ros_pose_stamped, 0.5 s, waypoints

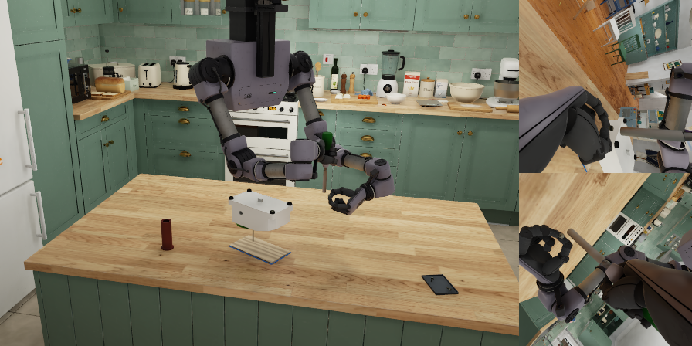R 471 57 388, 38 92 -11, -90 33 -29, 0, tips 33 78 94, 26 110 122, 5 37 68, -11 31 65, -25 27 66. L 445 20 237, -74 -67 9, -51 64 58, 0, tips 15 -40 108, 21 -51 110, 5 -44 67, -12 -41 60, -27 -39 54. Base. Camera 1566 -1186 901, -74 59 -33, 62 78 1
right_pose: {position: {x: 0.4707, y: 0.0565, z: 0.3881}, orientation: {x: -0.502, y: 0.552, z: 0.286, w: 0.601}}
right_gripper: {position: 0.0000}
right_thumb: {thumb_x: 0.0325, thumb_y: 0.0782, thumb_z: 0.0945}
right_index: {index_x: 0.0264, index_y: 0.1099, index_z: 0.1216}
right_middle: {middle_x: 0.0050, middle_y: 0.0365, middle_z: 0.0677}
right_ring: {ring_x: -0.0105, ring_y: 0.0313, ring_z: 0.0650}
right_little: {little_x: -0.0248, little_y: 0.0273, little_z: 0.0665}
left_pose: {position: {x: 0.4447, y: 0.0201, z: 0.2367}, orientation: {x: 0.423, y: -0.524, z: 0.043, w: 0.738}}
left_gripper: {position: 0.0000}
left_thumb: {thumb_x: 0.0151, thumb_y: -0.0400, thumb_z: 0.1079}
left_index: {index_x: 0.0212, index_y: -0.0511, index_z: 0.1096}
left_middle: {middle_x: 0.0050, middle_y: -0.0436, middle_z: 0.0671}
left_ring: {ring_x: -0.0115, ring_y: -0.0412, ring_z: 0.0597}
left_little: {little_x: -0.0274, little_y: -0.0386, little_z: 0.0535}
base: {forward: 0.0000, left: 0.0000, turn_left: 0.000}

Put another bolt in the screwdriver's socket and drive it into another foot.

right_pose: {position: {x: 0.4705, y: 0.0565, z: 0.3884}, orientation: {x: -0.503, y: 0.554, z: 0.286, w: 0.599}}
right_thumb: {thumb_x: 0.0326, thumb_y: 0.0780, thumb_z: 0.0937}
right_index: {index_x: 0.0264, index_y: 0.1104, index_z: 0.1208}
right_middle: {middle_x: 0.0060, middle_y: 0.0438, middle_z: 0.0591}
right_ring: {ring_x: -0.0105, ring_y: 0.0413, ring_z: 0.0521}
right_little: {little_x: -0.0268, little_y: 0.0375, little_z: 0.0440}
left_pose: {position: {x: 0.4345, y: 0.0058, z: 0.2419}, orientation: {x: 0.378, y: -0.440, z: 0.146, w: 0.802}}
left_thumb: {thumb_x: 0.0162, thumb_y: -0.0429, thumb_z: 0.1066}
left_index: {index_x: 0.0213, index_y: -0.0467, index_z: 0.1067}
left_ring: {ring_x: -0.0114, ring_y: -0.0413, ring_z: 0.0597}
left_little: {little_x: -0.0271, little_y: -0.0387, little_z: 0.0535}
base: {forward: 0.0001, left: -0.0001, turn_left: 0.000}
